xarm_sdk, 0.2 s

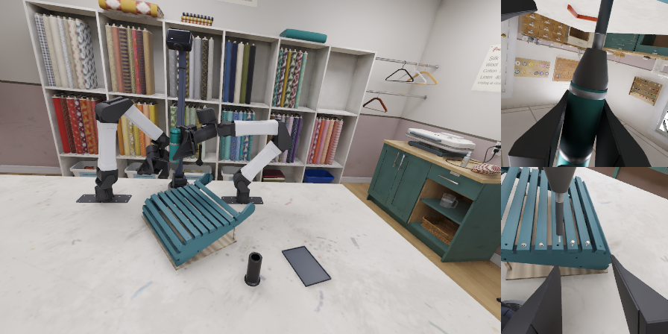R 89 -62 144, 88 25 -40, 42 -83 38, 62. L 150 0 244, 56 -80 -22, 82 58 -3, 37. Camera 990 135 556, -91 18 -37, 15 98 11
right.set_servo_cartesian([88.6, -61.8, 143.9, 136.6, -56.2, 64.8])
right.set_gripper_position(707)
left.set_servo_cartesian([149.8, -0.4, 243.6, -172.4, 77.1, 132.7])
left.set_gripper_position(424)

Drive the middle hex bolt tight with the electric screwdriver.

right.set_servo_cartesian([88.9, -62.1, 143.7, 136.7, -56.1, 64.7])
right.set_gripper_position(700)
left.set_servo_cartesian([149.6, -0.6, 244.2, -173.1, 77.3, 128.4])
left.set_gripper_position(311)
